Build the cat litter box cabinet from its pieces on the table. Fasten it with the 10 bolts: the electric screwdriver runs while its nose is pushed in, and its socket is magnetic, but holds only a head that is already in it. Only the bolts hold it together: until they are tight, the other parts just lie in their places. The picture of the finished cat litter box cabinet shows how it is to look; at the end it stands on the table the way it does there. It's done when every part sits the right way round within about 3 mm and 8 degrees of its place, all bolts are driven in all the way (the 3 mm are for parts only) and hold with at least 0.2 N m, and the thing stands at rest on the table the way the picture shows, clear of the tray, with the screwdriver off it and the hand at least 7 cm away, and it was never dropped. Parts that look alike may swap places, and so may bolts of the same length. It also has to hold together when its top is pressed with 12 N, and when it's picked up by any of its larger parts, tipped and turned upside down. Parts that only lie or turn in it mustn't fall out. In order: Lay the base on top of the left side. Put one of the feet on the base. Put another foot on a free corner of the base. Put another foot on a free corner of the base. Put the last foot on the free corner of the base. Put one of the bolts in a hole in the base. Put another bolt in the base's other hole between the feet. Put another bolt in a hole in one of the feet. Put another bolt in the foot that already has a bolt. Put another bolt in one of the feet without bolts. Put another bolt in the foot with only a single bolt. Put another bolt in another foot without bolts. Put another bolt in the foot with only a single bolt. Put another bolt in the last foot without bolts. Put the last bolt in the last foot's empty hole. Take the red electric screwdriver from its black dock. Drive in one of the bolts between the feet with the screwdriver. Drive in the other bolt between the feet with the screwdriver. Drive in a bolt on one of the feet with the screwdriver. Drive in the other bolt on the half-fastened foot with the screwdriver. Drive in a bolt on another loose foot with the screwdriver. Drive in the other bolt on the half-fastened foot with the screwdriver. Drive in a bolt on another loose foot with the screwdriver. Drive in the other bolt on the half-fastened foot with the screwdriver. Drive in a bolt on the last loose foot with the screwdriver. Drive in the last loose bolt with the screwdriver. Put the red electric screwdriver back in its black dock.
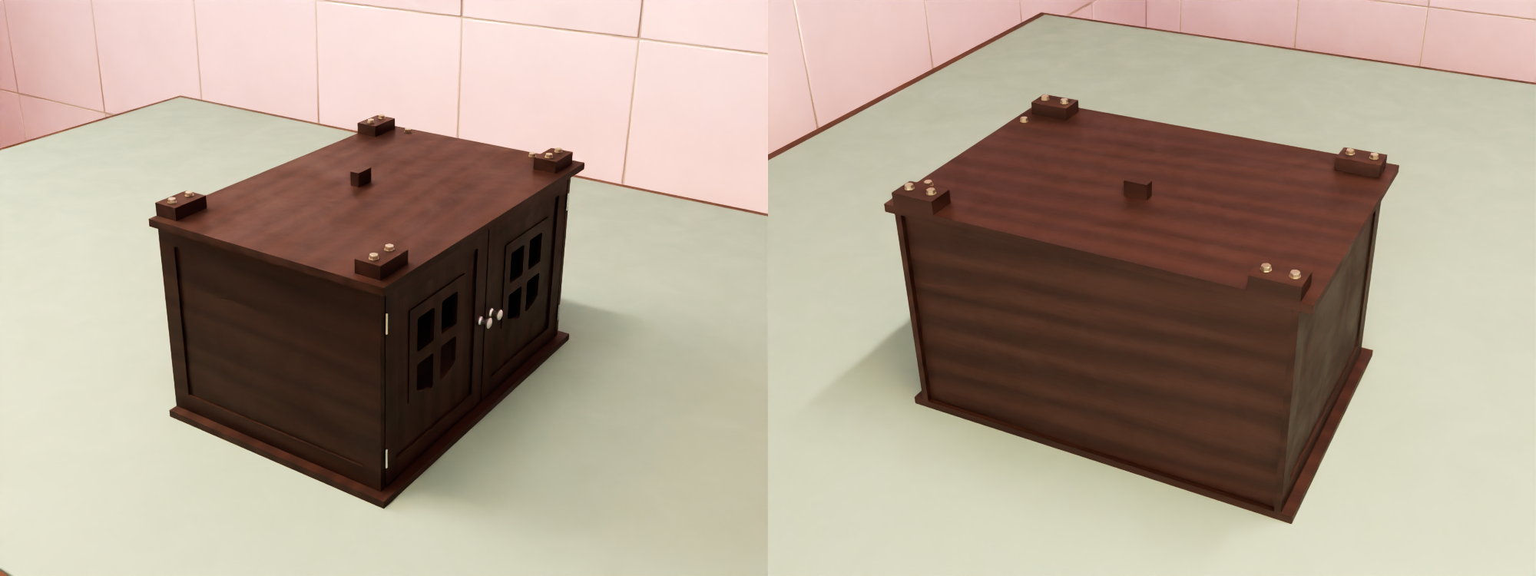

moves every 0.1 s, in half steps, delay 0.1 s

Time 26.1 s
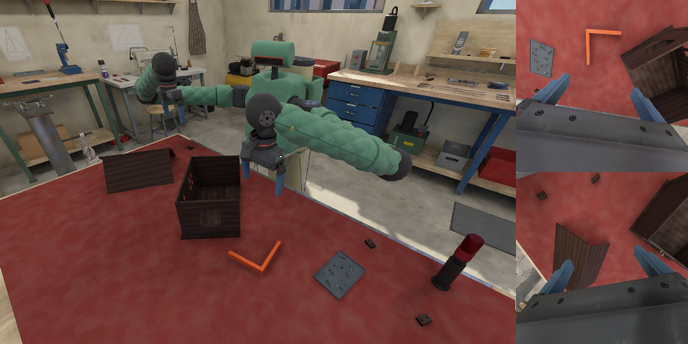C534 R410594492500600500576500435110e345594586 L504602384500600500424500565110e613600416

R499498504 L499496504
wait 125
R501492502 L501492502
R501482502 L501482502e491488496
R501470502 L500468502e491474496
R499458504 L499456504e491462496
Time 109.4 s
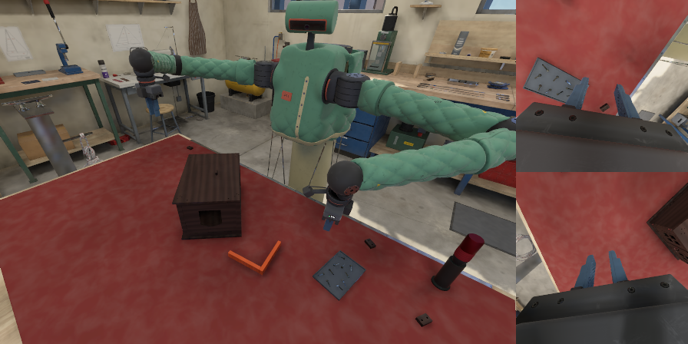C534 R385592500500600500584500446026e381562623 L560639383504597523539477589048e678569398

R457484541500510500500 L579518507487466495500
R481492520 L575518506487466495500
R494496507 L577518506487464495500
R500498500 L579518507488464497500
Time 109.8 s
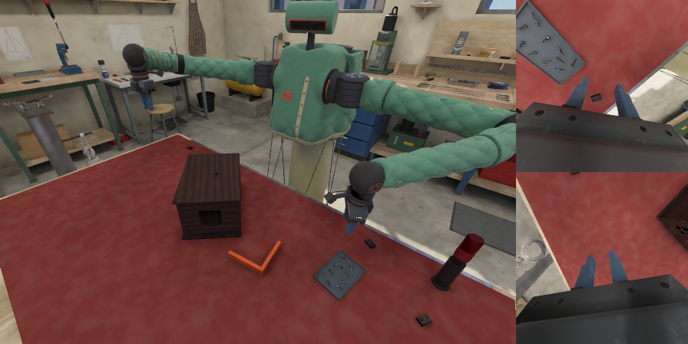C534 R377589506500600499581499441026e383562631 L576643384503599514514485598048e693569409

L579516505488464499500
L579516507488464499500
L578516508488466499500
L576518510488466499500
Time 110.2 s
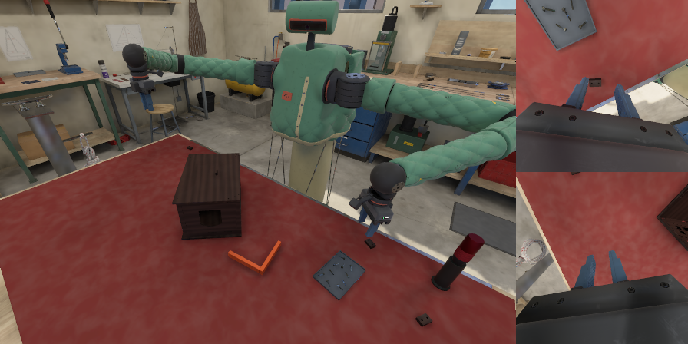C534 R377589506500600499581500441026e383562630 L592647384501600506488494599048e707568423

L568522508490468500500
L550528508494476501500
L532528504496484501500
L512516501
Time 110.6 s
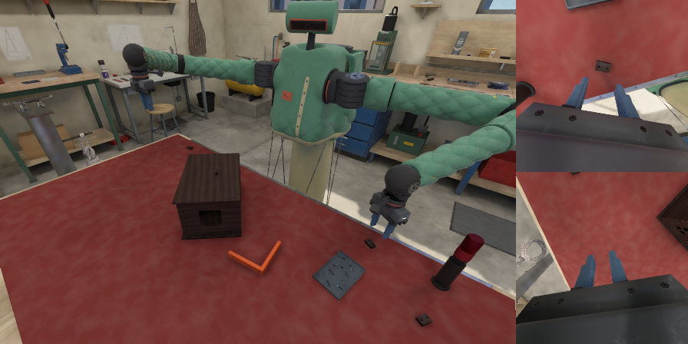C534 R377589506500600499581500441026e383562630 L605653386500600500468500595048e716566435

hold
hold
hold
hold
hold
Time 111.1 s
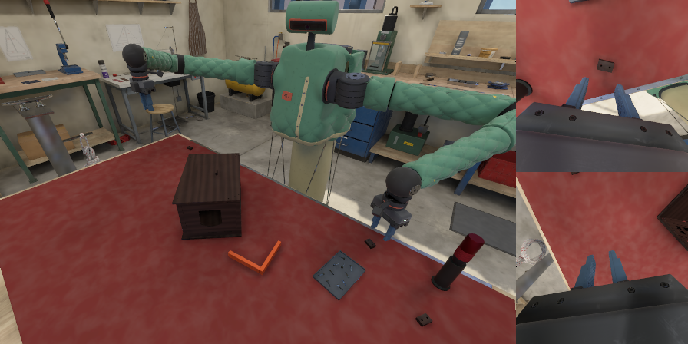C534 R377589506500600499581500441026e383562630 L606654385500600500467500594048e717566437

hold
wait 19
L498502501498500500495
L488516499
L478532497500502500500
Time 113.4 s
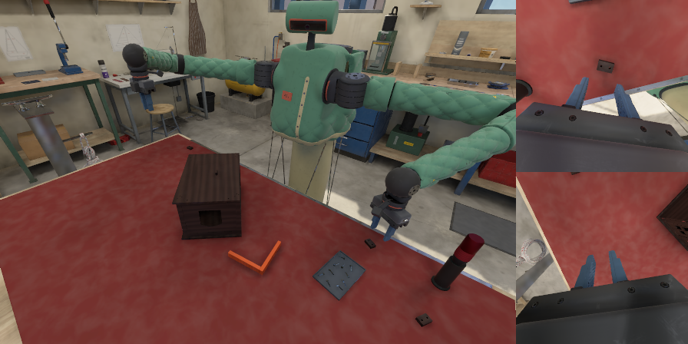C534 R377589506500600499581500441026e383562630 L605655385500600499467501594044e717566436

L476542496
L478544497
L488536499
L496524501
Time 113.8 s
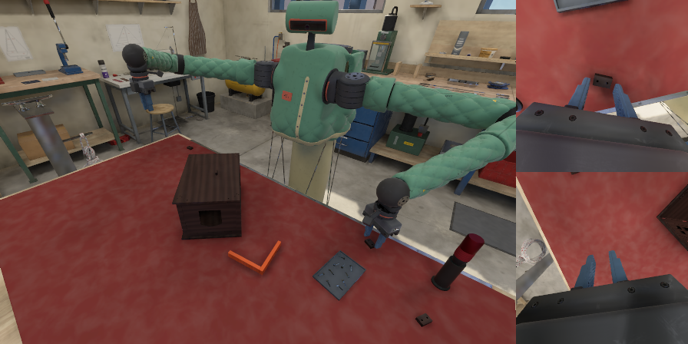C534 R377589506500600499581500441026e383562630 L601664384500600500468500595043e712567430

L501512502
hold
hold
L500496502500500500460
L500496502500500500460
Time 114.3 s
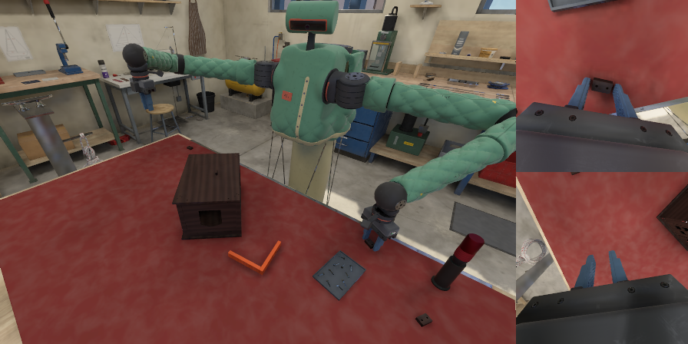C534 R377589506500600499581500441026e383562630 L601667384500600499468501595043e711568428

L500496502500500500460
L500498502498500501463
hold
L501498502500500500500
